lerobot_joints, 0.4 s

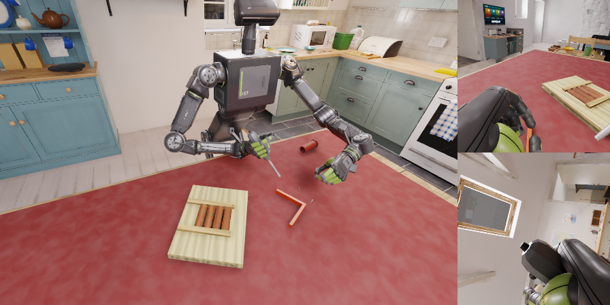R joints 16 38 -66 116 78 70 42, 403 -99 270, 46 60 65, 71 -69 13, 0, tips 16 40 122, 17 68 124, 6 43 77, -10 38 74, -22 36 71. L joints 51 19 -38 63 99 -69 -20, 549 17 146, -39 -60 -70, -68 70 -21, 3, tips 17 -34 106, 19 -60 108, 6 -44 74, -10 -40 66, -21 -39 59. Torso joints 403. Base. Camera 946 -550 681, -72 37 -58, 43 90 3
{"right_j1.pos": 15.7, "right_j2.pos": 38.0, "right_j3.pos": -65.7, "right_j4.pos": 115.9, "right_j5.pos": 77.9, "right_j6.pos": 70.1, "right_j7.pos": 41.5, "right_grip.pos": 0, "right_thumb_x.pos": 15.5, "right_thumb_y.pos": 40.3, "right_thumb_z.pos": 121.7, "right_index_x.pos": 16.6, "right_index_y.pos": 68.0, "right_index_z.pos": 123.8, "right_middle_x.pos": 5.8, "right_middle_y.pos": 42.9, "right_middle_z.pos": 77.4, "right_ring_x.pos": -9.8, "right_ring_y.pos": 37.9, "right_ring_z.pos": 74.4, "right_little_x.pos": -22.0, "right_little_y.pos": 35.5, "right_little_z.pos": 70.9, "left_j1.pos": 50.8, "left_j2.pos": 19.0, "left_j3.pos": -38.3, "left_j4.pos": 62.6, "left_j5.pos": 98.7, "left_j6.pos": -69.0, "left_j7.pos": -19.9, "left_grip.pos": 3, "left_thumb_x.pos": 17.2, "left_thumb_y.pos": -34.2, "left_thumb_z.pos": 106.3, "left_index_x.pos": 18.6, "left_index_y.pos": -60.1, "left_index_z.pos": 108.4, "left_middle_x.pos": 6.4, "left_middle_y.pos": -43.5, "left_middle_z.pos": 74.0, "left_ring_x.pos": -9.6, "left_ring_y.pos": -40.1, "left_ring_z.pos": 65.5, "left_little_x.pos": -21.5, "left_little_y.pos": -38.9, "left_little_z.pos": 59.2, "t1.pos": 403.4, "forward.pos": 0.0, "left.pos": 0.0, "turn_left.pos": 0.0}

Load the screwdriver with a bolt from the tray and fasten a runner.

{"right_j1.pos": 15.7, "right_j2.pos": 38.0, "right_j3.pos": -65.7, "right_j4.pos": 116.2, "right_j5.pos": 78.1, "right_j6.pos": 69.9, "right_j7.pos": 41.2, "right_grip.pos": 0, "right_thumb_x.pos": 16.1, "right_thumb_y.pos": 44.3, "right_thumb_z.pos": 120.8, "right_index_x.pos": 16.5, "right_index_y.pos": 67.5, "right_index_z.pos": 123.7, "right_middle_x.pos": 5.9, "right_middle_y.pos": 42.1, "right_middle_z.pos": 73.0, "right_ring_x.pos": -9.9, "right_ring_y.pos": 40.8, "right_ring_z.pos": 65.4, "right_little_x.pos": -20.7, "right_little_y.pos": 39.1, "right_little_z.pos": 59.8, "left_j1.pos": 50.8, "left_j2.pos": 19.0, "left_j3.pos": -38.3, "left_j4.pos": 62.7, "left_j5.pos": 98.7, "left_j6.pos": -68.9, "left_j7.pos": -19.9, "left_grip.pos": 3, "left_thumb_x.pos": 17.4, "left_thumb_y.pos": -35.0, "left_thumb_z.pos": 106.4, "left_index_x.pos": 18.6, "left_index_y.pos": -60.1, "left_index_z.pos": 108.4, "left_middle_x.pos": 6.3, "left_middle_y.pos": -43.7, "left_middle_z.pos": 73.5, "left_ring_x.pos": -9.6, "left_ring_y.pos": -40.1, "left_ring_z.pos": 65.6, "left_little_x.pos": -21.4, "left_little_y.pos": -38.9, "left_little_z.pos": 59.1, "t1.pos": 403.5, "forward.pos": 0.0, "left.pos": 6.1, "turn_left.pos": 0.0}
